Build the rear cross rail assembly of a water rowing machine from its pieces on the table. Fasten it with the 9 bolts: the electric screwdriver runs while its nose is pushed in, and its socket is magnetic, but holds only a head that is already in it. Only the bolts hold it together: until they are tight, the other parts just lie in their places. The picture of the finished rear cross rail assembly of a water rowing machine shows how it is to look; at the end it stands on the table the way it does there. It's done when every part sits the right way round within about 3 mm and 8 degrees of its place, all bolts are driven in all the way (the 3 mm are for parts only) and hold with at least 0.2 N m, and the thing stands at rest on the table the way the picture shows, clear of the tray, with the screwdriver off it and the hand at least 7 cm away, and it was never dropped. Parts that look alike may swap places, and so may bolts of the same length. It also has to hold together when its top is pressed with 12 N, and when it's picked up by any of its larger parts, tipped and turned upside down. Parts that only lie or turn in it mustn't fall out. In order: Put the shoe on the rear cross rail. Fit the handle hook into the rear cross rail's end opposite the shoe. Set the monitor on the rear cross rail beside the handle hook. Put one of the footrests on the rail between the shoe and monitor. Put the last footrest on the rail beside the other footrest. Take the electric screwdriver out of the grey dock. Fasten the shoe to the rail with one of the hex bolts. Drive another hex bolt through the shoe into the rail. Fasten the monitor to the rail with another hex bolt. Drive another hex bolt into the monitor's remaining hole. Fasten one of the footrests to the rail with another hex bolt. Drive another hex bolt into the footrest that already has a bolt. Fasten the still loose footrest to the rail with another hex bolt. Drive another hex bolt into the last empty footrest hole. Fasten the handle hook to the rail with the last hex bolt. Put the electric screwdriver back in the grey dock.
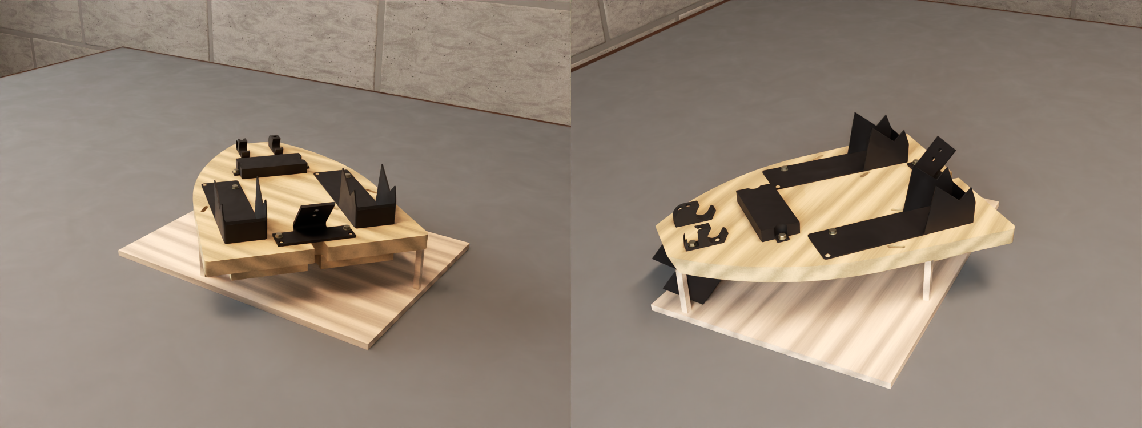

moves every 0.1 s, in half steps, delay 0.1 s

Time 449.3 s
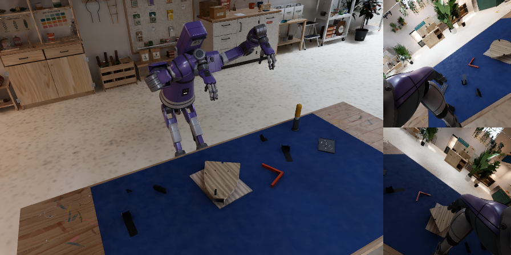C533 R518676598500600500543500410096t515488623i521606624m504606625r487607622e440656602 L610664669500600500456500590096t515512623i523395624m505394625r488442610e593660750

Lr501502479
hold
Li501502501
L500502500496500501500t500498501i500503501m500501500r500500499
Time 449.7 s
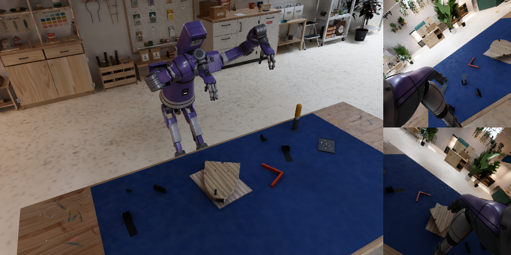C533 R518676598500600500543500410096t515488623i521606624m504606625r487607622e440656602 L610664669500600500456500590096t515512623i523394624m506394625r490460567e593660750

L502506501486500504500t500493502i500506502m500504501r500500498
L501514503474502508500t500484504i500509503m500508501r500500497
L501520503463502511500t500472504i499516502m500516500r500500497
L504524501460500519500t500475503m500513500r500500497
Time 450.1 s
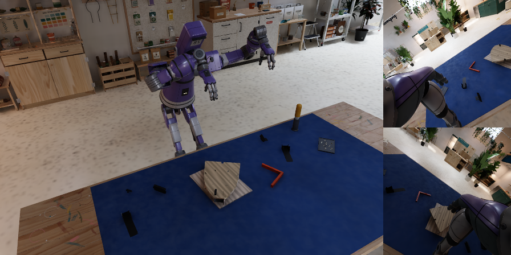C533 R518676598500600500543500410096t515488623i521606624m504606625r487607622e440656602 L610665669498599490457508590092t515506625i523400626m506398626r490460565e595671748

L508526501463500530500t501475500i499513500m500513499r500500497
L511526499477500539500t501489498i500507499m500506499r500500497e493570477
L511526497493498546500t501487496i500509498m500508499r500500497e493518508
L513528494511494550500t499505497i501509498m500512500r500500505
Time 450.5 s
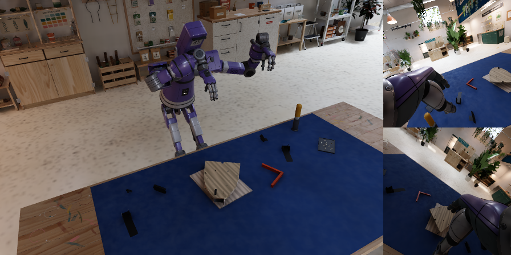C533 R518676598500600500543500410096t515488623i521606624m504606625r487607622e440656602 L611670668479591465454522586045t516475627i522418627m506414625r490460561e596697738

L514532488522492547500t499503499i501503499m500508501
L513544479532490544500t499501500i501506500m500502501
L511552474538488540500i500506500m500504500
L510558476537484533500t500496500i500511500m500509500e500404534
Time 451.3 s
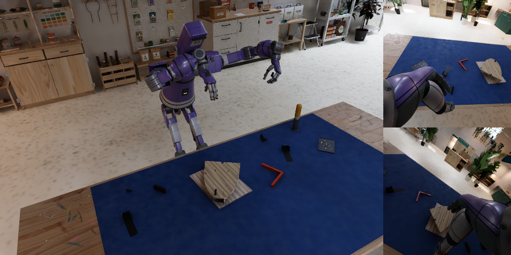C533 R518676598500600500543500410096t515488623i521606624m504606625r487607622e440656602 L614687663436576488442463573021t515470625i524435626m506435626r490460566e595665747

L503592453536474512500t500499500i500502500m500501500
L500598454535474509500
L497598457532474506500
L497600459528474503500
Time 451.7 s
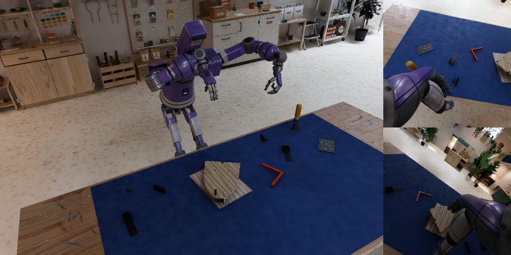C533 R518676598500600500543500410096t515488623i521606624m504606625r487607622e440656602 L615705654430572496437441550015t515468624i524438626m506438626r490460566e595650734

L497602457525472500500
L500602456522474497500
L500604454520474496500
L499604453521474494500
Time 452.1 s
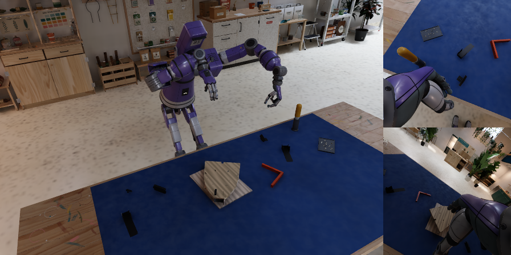C533 R518676598500600500543500410096t515488623i521606624m504606625r487607622e440656602 L615725646430571496430433525015t515468625i524438626m506438626r490460566e596649716

L498598455519476494500
L499588460516478495500e495546425
L499572466512480496500e497550446
L499552477509486497500
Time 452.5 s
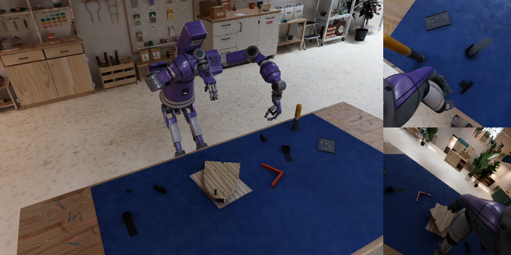C533 R518676598500600500543500410096t515488623i521606624m504606625r487607622e440656602 L615745636433574495426433503015t515468625i524438626m506438626r490460566e595657697

L500536487507492498500e498530480
L501518490503494497500
L501518498
hold
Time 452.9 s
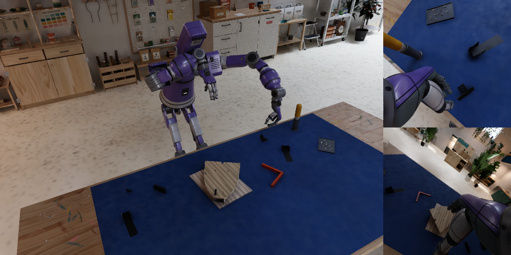C533 R518676598500600500543500410096t515488623i521606624m504606625r487607622e440655602 L615754633435575493425434494015t515468625i524438626m506438626r490460566e595663691

L500502500
hold
hold
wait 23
L499508496500498500500
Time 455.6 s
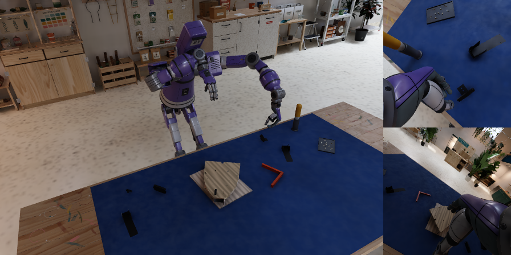C533 R518676598500600500543500410096t515488623i521606624m504606625r487607622e440656602 L615755632435576493425435493015t515468625i524438626m506438626r490460566e595664691

L496524486500496500500
L492540474500496500500
L486552466500494500500e492548468
L484556465500494500500
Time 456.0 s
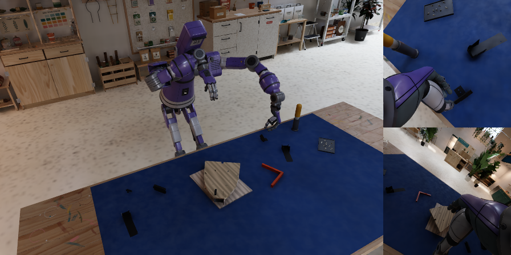C533 R518676598500600500543500410096t515488623i521606624m504606625r487607622e440656602 L614761629435576492425434491015t515468625i524438626m506438626r490460566e594667687

L483548475500494500500
L483538486
L482528492
L484524497
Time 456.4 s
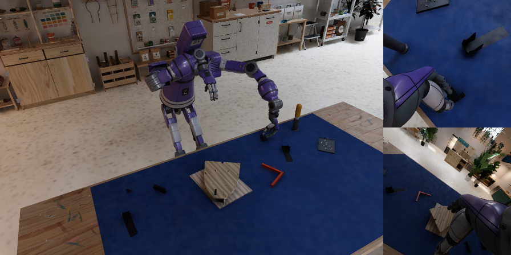C533 R518676598500600500543500410096t515488623i521606624m504606625r487607622e440656602 L611770624435575490425434489015t515468625i524438626m506438626r490460566e592676682

L486516498
L490512499
hold
L497504501
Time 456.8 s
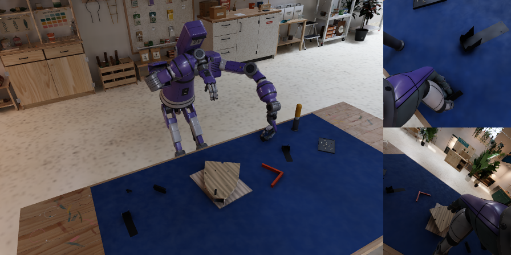C533 R518676598500600500543500410096t515488623i521606624m504606625r487607622e440656602 L608773624435576490425435489014t515468625i524438626m506440625r490460566e591677681

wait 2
Lt500496500i500504500m501501501
Lt500494500i500506500m500504501
Li500506499m500504500
Lt500494500i500507500m500506500
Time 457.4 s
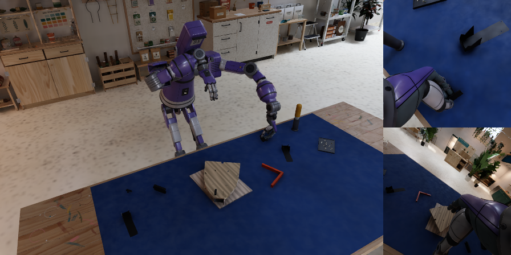C533 R518676598500600500543500410096t515488623i521606624m504606625r487607622e440656602 L608773624435576490425435489009t515465625i524441626m506442626r490460566e591677681

Lt500494500i500506500m500506500
Li500504500m500503500
Lt500493497i499502498m500502498r500500499
Lt501486494i498504497m499504496r500500497
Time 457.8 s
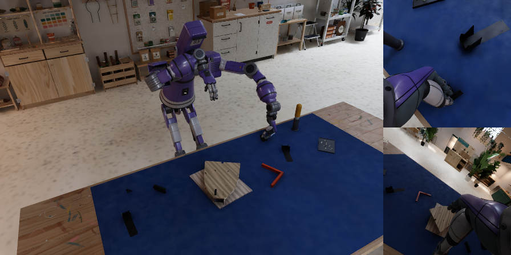C533 R518676598500600500543500410096t515488623i521606624m504606625r487607622e440656602 L608773624435575490425434489000t515461626i524447626m506447626r490460566e591677681

Lt502482492i498507496m499507495
Lt502484494r500500497
Li498509497m500509496r500500497
hold
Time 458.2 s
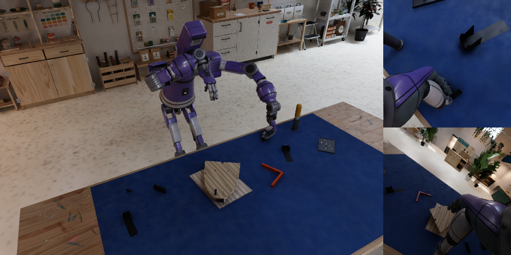C533 R518676598500600500543500410096t515488623i521606624m504606625r487607622e440656602 L608773624435575490425434489000t515459624i524446625m506446625r490460563e591677681

Lt502484494r500500497
Lm499508496r500499497
hold
Lr500499498
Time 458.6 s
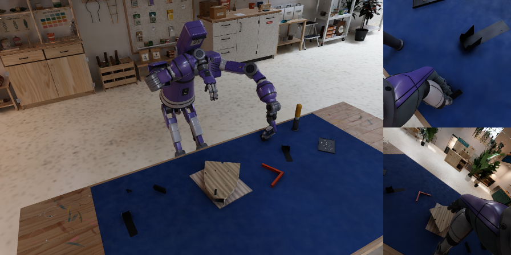C533 R518676598500600500543500410096t515488623i521606624m504606625r487607622e440656602 L608773624435575490425434489000t515459624i523447625m507447625r490459559e591677681

Lr500499498
hold
L500492500r500499499
L500482500
L500472500
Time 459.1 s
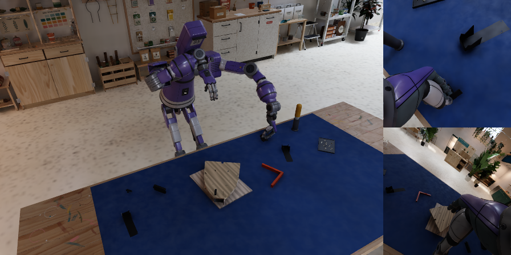C533 R518676598500600500543500410096t515488623i521606624m504606625r487607622e440656602 L608772624435575490425434489000t515459624i523447625m507447625r490458556e592676681

L504466501
L520452515497504497500
L539440534494510494500
L557434550490514492500
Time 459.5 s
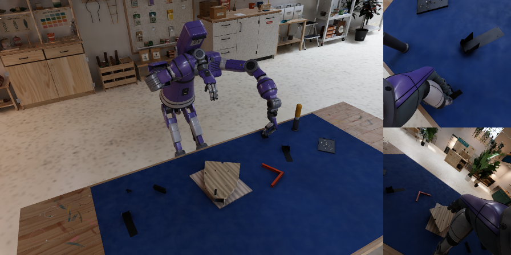C533 R518676598500600500543500410096t515488623i521606624m504606625r487607622e440656602 L610766625436576490425435490000t515459624i523447625m507447625r490457556e593672684

L565436557490516492500
L567438558488516492500
L567438558488516492500
L562440560486518491500
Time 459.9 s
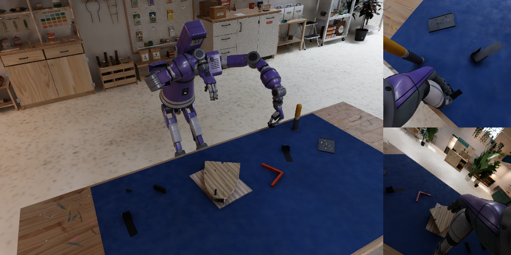C533 R518676598500600500543500410096t515488623i521606624m504606625r487607622e440656602 L623752636440579490420440503000t515459624i523447625m507447625r490457556e598664699

L560442566487520489500
L552448572485522489500
L549454581482524490500
L543466592480528489500
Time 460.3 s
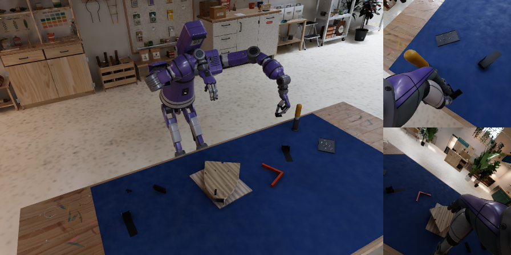C533 R518676598500600500543500410096t515488623i521606624m504606625r487607622e440656602 L635740650445583490418447521000t515459624i523447625m507447625r490457556e600662717

L536480602477532486500
L514504593473538487500
L495526578469542486500t501484494
L472542546469544486500i499508497
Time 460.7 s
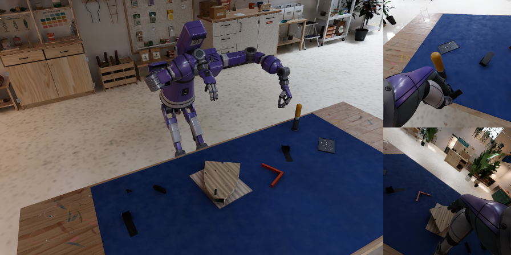C533 R518676598500600500543500410096t515488623i521606624m504606625r487607622e440656602 L642736669450586488421461547000t515459624i523447625m507447625r490457556e598673742

L455550517470544484500
L439550488468542483500
L427548466465542484500
L421540447467540485500
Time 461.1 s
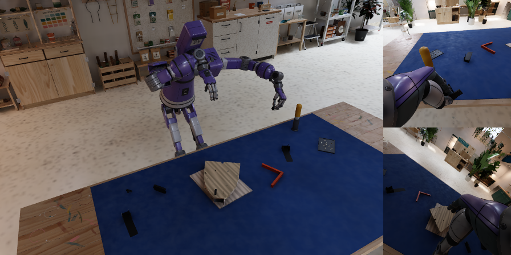C533 R518676598500600500543500410096t515488623i521606624m504606625r487607622e440656602 L634746674457588483437484576000t515459624i524447625m507447625r490457556e590692755

L420532436470538484500
L424524431471534484500e490544492
L426522430471530484500
L426520425473528485500
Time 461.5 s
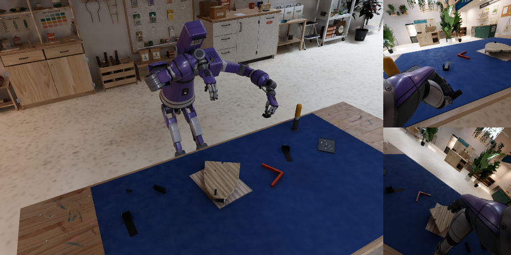C533 R518676598500600500543500410096t515488623i521606624m504606625r487607622e440656602 L618753661462589475460508591000t515459624i524447625m507447625r490457556e587703756

L427514421473526485500t502484494
L427514421476526484500
L430516424476524484500
L430516424474524483500
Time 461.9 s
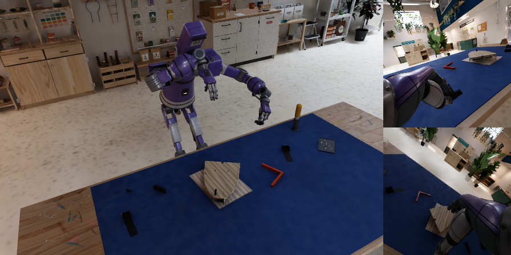C533 R518676598500600500543500410096t515488623i521606624m504606625r487607622e440656602 L603757645466588466481529594000t515459624i524447625m507447625r490457556e585714750

L430516424474524483500
L428518424476522484500
L426522425476522484500
L426522425474522483500
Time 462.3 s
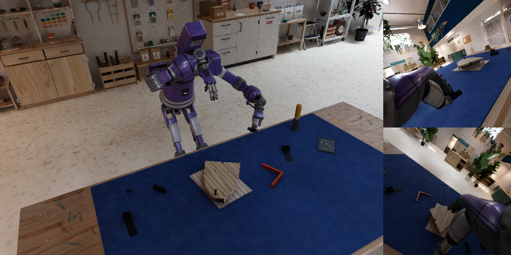C533 R518676598500600500543500410096t515488623i521606624m504606625r487607622e440656602 L589760629470585456501546589000t515459624i524447625m507447625r490457556e579728739

L427520428474522483500e462546437
L433518434478520484500
L440516440480516485500
L455514458485512489500
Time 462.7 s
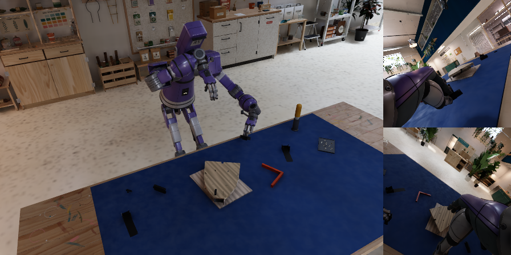C533 R518676598500600500543500410096t515488623i521606624m504606625r487607622e440656602 L574764613473580446521559578000t515459624i524447625m507447625r490457556e572738726

L471508474490508492500
L484504484495504496500
L485502487496504499500
L492502493498502499500
